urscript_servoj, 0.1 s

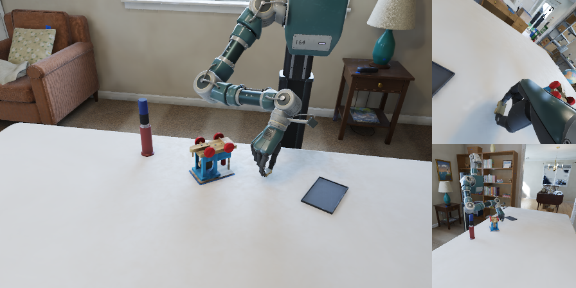R joints 32 32 -60 111 6 -100 90, 486 -104 35, 0 0 -100, 83 -56 0, 14, tips 15 27 124, 15 67 125, 6 45 63, -10 43 56, -22 42 51. Torso joints 706. Base. Camera 1398 -135 662, -85 -13 -51, -15 99 1
servoj([0.5600, 0.5602, -1.0430, 1.9343, 0.1123, -1.7467, 1.5669])
rq_move(217)
set_thumb([0.015, 0.027, 0.124])
set_index([0.015, 0.067, 0.125])
set_middle([0.006, 0.045, 0.063])
set_ring([-0.010, 0.043, 0.056])
set_little([-0.022, 0.042, 0.051])
set_torso([0.706])
set_base([0.000, 0.000, 0.0000])

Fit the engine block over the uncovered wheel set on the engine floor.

servoj([0.5646, 0.5603, -1.0381, 1.9425, 0.1173, -1.7586, 1.5621])
rq_move(255)
set_thumb([0.016, 0.038, 0.121])
set_index([0.017, 0.056, 0.122])
set_ring([-0.011, 0.042, 0.056])
set_little([-0.021, 0.041, 0.051])
set_base([0.000, 0.000, 0.0003])
